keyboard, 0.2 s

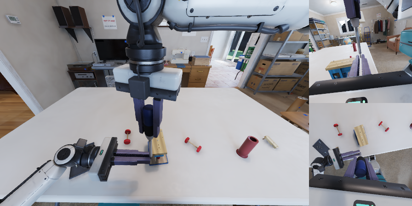R -14 216 200, 0 100 0, 94 0 -35, 30. L -27 362 202, 99 10 3, 3 0 -100, 9. Base. Camera 496, 0 54 84, 100 0 0

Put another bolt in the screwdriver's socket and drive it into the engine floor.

R> r2 x30 L> a15 r1 w1 i1 j1
